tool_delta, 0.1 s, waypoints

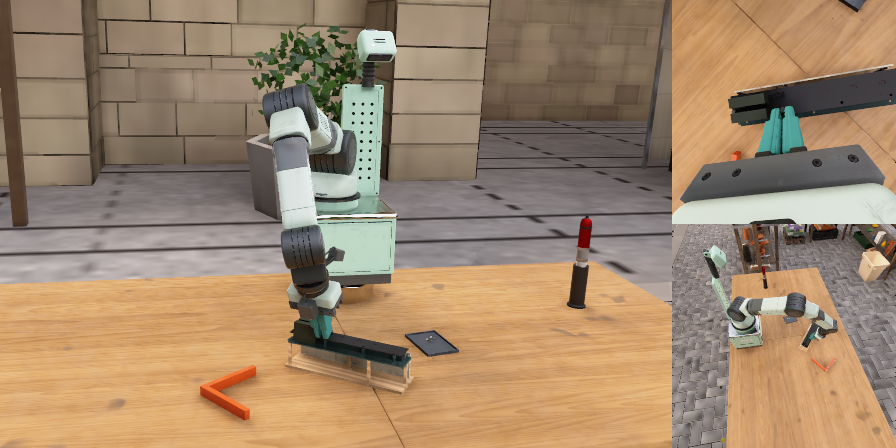R -8 593 1376, 18 90 41, 92 0 -40, 6. Camera 693, 1 26 97, 100 -3 0

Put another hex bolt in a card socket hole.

R500500501500500500494
